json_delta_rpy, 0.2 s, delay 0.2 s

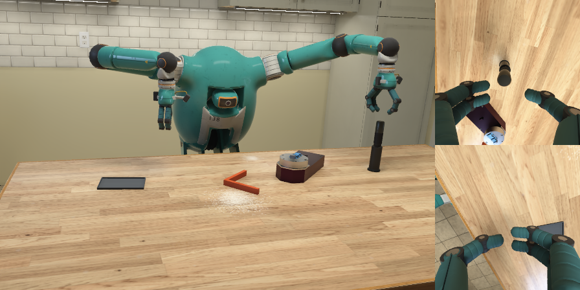R 447 -303 153, -1 1 -100, 95 -32 -1, 11, tips 0 -14 129, 12 13 131, -12 13 131. L 579 480 227, 6 2 -100, 98 18 6, 52, tips 0 35 132, 12 -34 133, -12 -34 133. Base. Camera 1915 -524 527, -92 26 -28, 26 97 4

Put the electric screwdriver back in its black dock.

{}
